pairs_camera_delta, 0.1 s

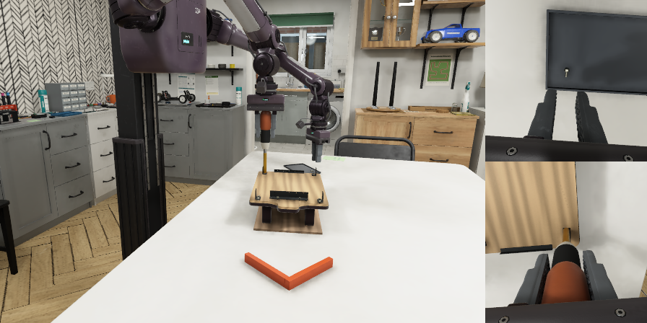R 71 -86 1084, 0 97 23, -99 -3 13, 35. L 301 -12 1421, -1 97 24, -31 -23 92, 20. Base. Camera 395, 1 -97 -25

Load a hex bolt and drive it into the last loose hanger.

R: position x=+0 y=-11 z=-1 rotation rx=+0.4 ry=-0.1 rz=+0.2 grip=-34 | L: position x=+0 y=+0 z=+0 | base forward=+0 left=+0 turn_left=+0.0
